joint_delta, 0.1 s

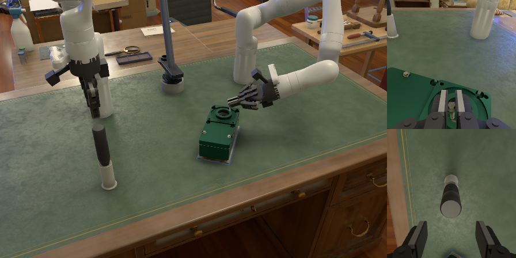R joints -15 16 -7 89 2 75 97, 475 -401 302, 0 0 -100, -100 0 0, 54. L joints -20 57 -31 100 -39 66 133, 412 78 153, -40 -83 -38, -91 39 11, 9. Camera 1319 -482 829, -73 32 -60, 40 91 0

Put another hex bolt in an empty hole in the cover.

L516536481471483494547499
